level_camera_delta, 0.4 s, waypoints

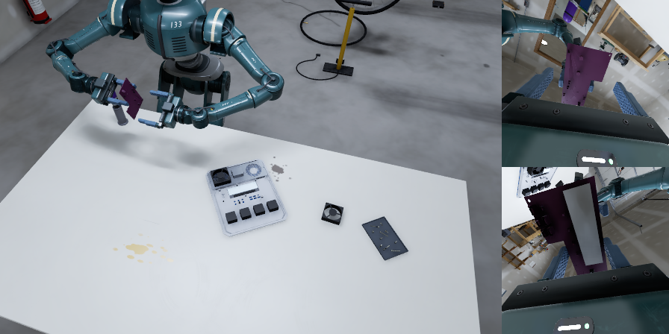R -446 835 1000, 95 3 -30, 29 -35 89, 63. L -383 882 986, -96 0 29, -27 34 -90, 110. Base. Camera 1136, 0 78 62, 100 0 0

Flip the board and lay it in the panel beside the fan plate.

R503499501498500498487 L455502514500501501500 B500500500
